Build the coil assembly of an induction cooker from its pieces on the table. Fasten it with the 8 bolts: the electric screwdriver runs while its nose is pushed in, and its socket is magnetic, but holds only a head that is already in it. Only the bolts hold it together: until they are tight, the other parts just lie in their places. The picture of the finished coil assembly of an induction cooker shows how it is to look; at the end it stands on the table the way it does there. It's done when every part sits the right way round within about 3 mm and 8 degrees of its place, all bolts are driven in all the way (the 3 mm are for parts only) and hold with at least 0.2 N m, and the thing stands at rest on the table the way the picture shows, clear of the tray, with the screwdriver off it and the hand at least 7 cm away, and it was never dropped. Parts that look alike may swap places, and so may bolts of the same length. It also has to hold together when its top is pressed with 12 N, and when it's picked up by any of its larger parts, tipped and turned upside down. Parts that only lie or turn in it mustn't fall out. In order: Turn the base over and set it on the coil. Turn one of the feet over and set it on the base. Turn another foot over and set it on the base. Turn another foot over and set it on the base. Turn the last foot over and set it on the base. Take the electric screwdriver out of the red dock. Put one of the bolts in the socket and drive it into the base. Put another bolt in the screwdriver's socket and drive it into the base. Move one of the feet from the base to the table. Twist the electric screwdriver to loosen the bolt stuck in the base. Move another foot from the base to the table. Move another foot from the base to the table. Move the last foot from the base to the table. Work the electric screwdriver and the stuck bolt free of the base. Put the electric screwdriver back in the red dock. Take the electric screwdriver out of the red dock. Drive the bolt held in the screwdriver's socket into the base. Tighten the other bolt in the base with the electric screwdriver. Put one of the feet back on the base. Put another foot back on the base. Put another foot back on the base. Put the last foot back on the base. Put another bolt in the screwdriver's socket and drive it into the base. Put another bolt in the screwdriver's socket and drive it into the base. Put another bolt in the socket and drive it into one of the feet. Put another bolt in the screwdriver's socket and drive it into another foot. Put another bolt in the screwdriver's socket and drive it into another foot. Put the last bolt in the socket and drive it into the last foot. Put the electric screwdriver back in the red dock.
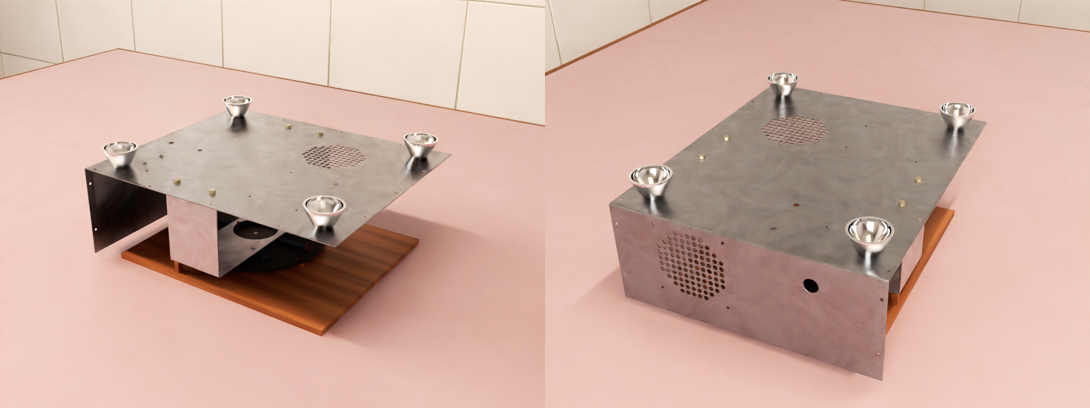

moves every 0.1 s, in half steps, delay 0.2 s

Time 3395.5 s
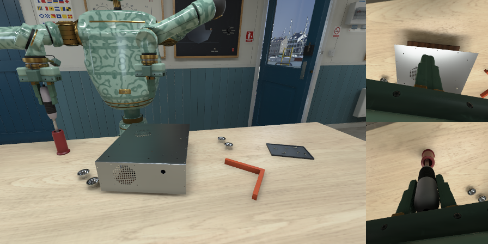C521 R375536404498600502599502516032e308479426 L469539423500600499598500482000e532454444

R499454503
R499474503
hold
hold
hold
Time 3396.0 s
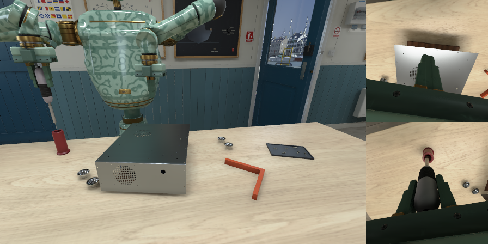C521 R375524404498600502599502516032e308474426 L469539423500600500598500482000e532454444

hold
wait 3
B501503500
B505512500
B511523500
B516533500
